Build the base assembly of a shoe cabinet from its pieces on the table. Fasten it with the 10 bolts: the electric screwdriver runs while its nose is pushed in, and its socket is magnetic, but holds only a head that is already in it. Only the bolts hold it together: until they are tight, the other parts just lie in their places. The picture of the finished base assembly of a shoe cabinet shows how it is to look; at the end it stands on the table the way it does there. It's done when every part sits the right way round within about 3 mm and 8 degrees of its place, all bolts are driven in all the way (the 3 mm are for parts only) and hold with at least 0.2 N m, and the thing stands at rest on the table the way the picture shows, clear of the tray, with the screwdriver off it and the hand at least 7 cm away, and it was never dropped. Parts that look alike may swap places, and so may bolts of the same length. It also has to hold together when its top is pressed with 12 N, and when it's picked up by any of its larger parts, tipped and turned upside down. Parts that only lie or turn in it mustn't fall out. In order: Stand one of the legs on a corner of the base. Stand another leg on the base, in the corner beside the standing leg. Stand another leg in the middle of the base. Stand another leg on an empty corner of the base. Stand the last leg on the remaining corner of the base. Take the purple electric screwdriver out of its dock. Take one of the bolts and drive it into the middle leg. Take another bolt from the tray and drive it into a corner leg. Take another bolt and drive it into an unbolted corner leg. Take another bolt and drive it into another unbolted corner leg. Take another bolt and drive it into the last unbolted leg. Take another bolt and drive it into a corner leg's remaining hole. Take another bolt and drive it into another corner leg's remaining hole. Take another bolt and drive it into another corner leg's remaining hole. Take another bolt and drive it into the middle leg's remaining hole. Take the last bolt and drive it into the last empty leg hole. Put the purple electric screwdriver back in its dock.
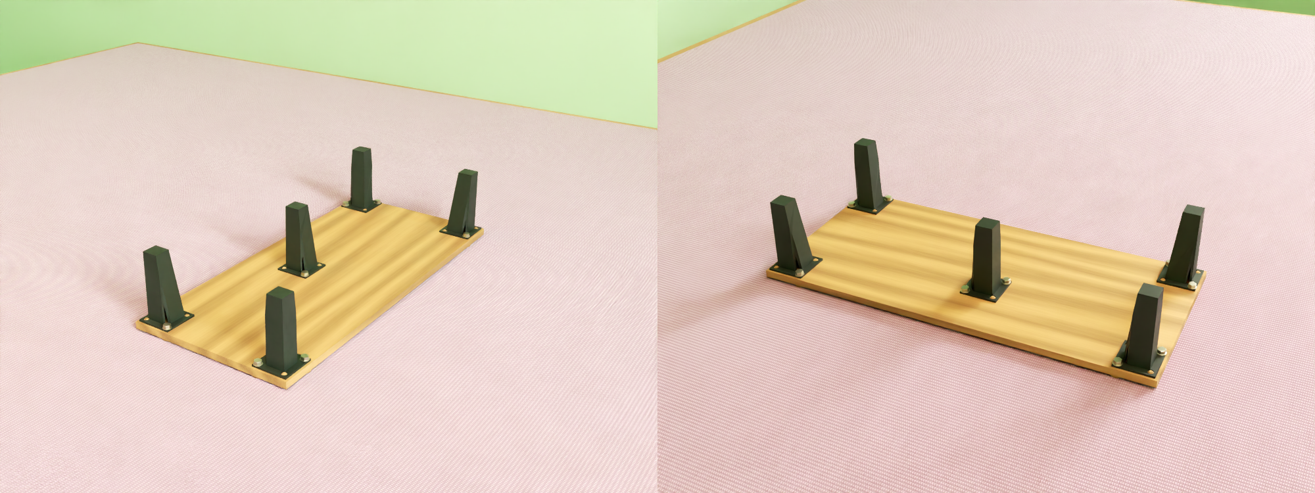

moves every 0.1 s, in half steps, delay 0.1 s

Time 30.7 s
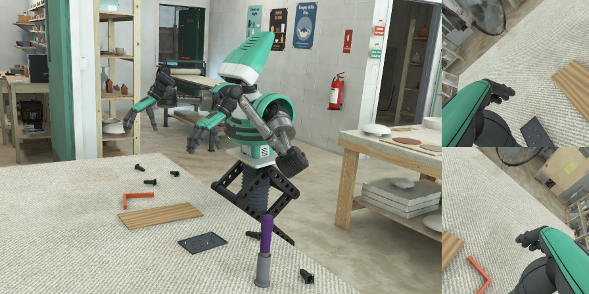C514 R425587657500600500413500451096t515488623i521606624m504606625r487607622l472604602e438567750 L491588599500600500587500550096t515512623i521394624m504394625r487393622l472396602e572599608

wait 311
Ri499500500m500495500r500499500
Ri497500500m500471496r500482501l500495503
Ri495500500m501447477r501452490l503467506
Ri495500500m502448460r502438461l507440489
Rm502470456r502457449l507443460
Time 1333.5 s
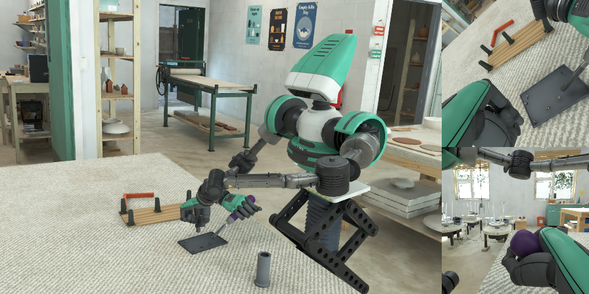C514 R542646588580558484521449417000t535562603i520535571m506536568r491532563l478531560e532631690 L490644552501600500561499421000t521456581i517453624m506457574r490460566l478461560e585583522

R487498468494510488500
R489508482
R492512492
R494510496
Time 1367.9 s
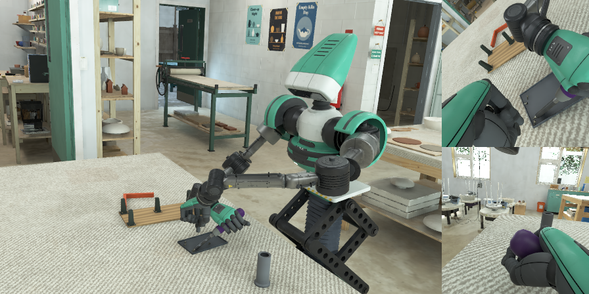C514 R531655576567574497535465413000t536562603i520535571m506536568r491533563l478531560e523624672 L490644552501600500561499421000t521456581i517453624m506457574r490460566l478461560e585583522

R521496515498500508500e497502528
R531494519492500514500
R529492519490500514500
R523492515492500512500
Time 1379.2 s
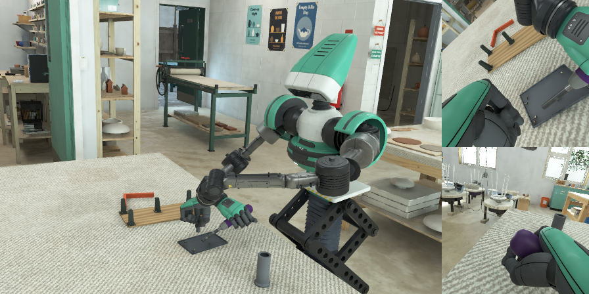C514 R536653580562578496538465414000t535562603i520535571m505536568r491533563l478532560e523625679 L490644552501600500561499421000t521456581i517453624m506457574r490460566l478461560e585583522

R480466495515496473500
R482484495511498482500l499510489
R488500494506498492500
R492508494
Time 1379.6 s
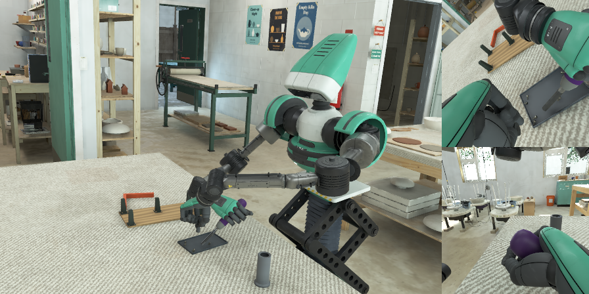C514 R533646579576565505534468411000t535562603i520535571m505536568r491533563l478531560e521623673 L490644552501600500561499421000t521456581i517453624m506457574r490460566l478461560e585583522

R494510494500500502500
R494508496
hold
hold
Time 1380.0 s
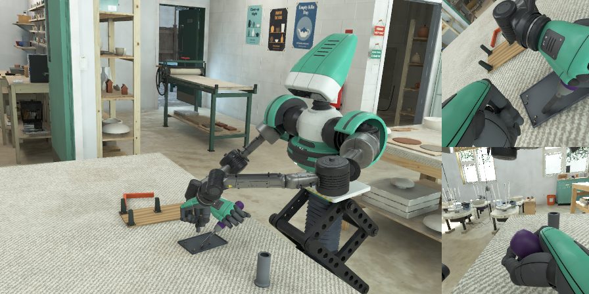C514 R531648578576565506534468411000t535562603i520535571m505536568r491533563l478531560e521622670 L490644552500600500561499421000t521456581i517453624m506457574r490460566l478461560e585583522

hold
hold
hold
hold
Rl500511489
hold
hold
hold
hold
hold
hold
hold
hold
Rm501509489
hold
hold
Ri502510484
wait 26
Ri502510483
Rr498511492
hold
hold
hold
hold
hold
hold
hold
hold
Rr499512492
hold
hold
hold
hold
hold
hold
hold
R500498500
R498496498
R496492496
R494492496500502500500
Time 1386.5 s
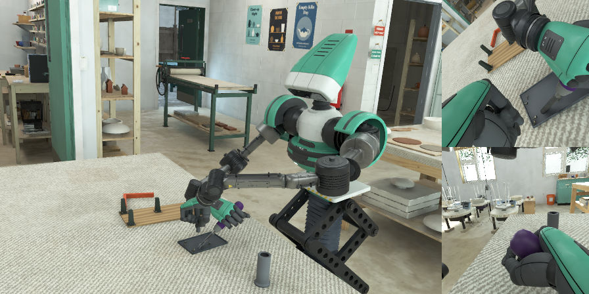C514 R531648578576565506534468411000t535562603i520535571m505536568r491533563l478532560e521622670 L490644552501600500561499421000t521456581i517453624m506457574r490460566l478461560e585583522

R494492498500502500500
R494496500
R494496498r499511492
R494498498
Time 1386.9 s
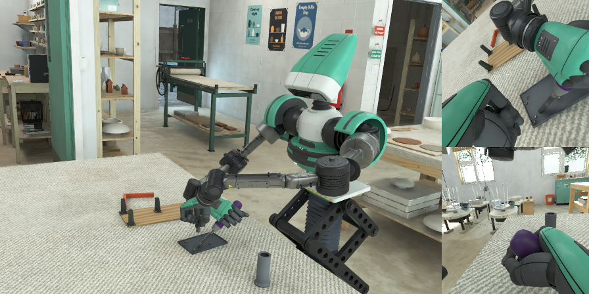C514 R530647578577564505532468411000t535562603i520535571m505536568r491533563l478532560e521622669 L490644552501600500561499421000t521456581i517453624m506457574r490460566l478461560e585583522

R496498498
R498500498
R498500498
R498502498
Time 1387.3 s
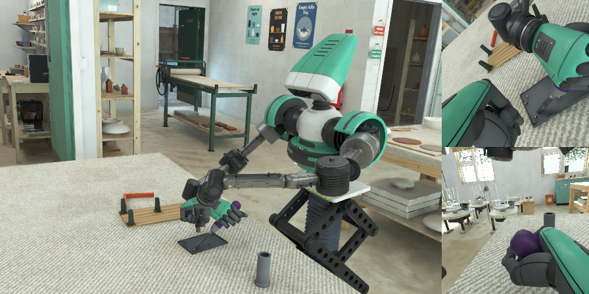C514 R529647577577564505532468411000t536562603i520535571m505536568r491533563l478532560e521622668 L490644552501600500561499421000t521456581i517453624m506457574r490460566l478461560e585583522

R498502498500498502500
R494502506500494502500
R490502514498490502500
R493508516496490504500
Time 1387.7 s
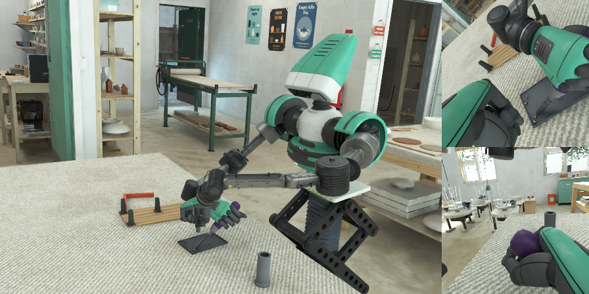C514 R528648578576565507535468412000t536562603i520535571m505536568r491533563l478532560e520621667 L490644552500600500561499421000t521456581i517453624m506457574r490460566l478461560e585583522

R498514512494492508500
R502520510494496512500
R504520506492498512500
R506518504492500510500
